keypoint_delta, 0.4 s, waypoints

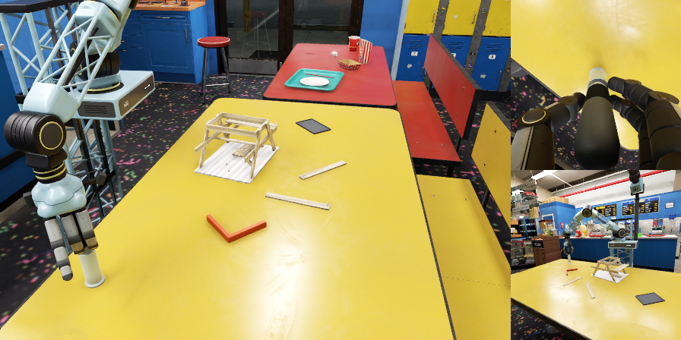R -423 591 722, 4 100 4, 47 1 -88, 31, tips 0 -27 176, 30 26 178, 0 27 178, -30 122 160. Base. Camera 729, 0 49 87, 100 1 0

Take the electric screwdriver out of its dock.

R499501499504500497500500505t500503500i500494500m500501500r500503498 B500500500
